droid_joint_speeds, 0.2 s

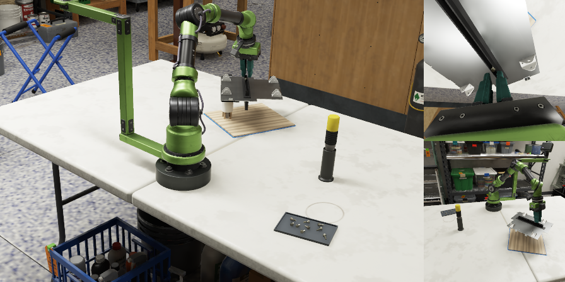R joints -43 40 -42 76 12 71 -42, 527 169 932, 24 9 -97, -35 94 0, 14. Camera -1131 -1054 1618, 69 58 -43, 65 -76 3

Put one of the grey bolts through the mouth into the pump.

[-0.07, 0.04, -0.08, 0.03, 0.02, -0.05, 0.31, 0.86]
